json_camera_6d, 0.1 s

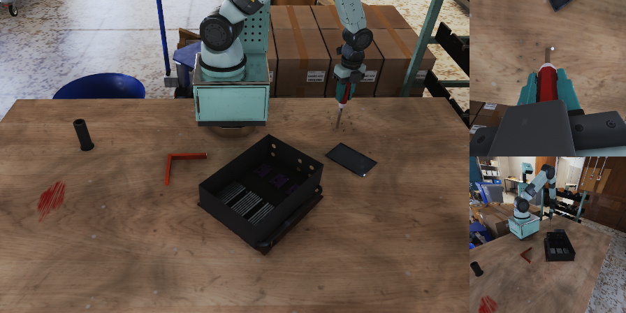R 383 -211 1337, 0 74 67, -92 26 -28, 27. Camera 897, 0 -74 -67
{"arm": {"position": [0.383, -0.211, 1.337], "rotation": [0.382, 0.619, -0.686, -0.924, 0.257, -0.282], "gripper": 0.027}}

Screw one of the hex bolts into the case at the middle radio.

{"arm": {"position": [0.383, -0.214, 1.335], "rotation": [0.382, 0.619, -0.686, -0.924, 0.258, -0.283], "gripper": 0.000}}
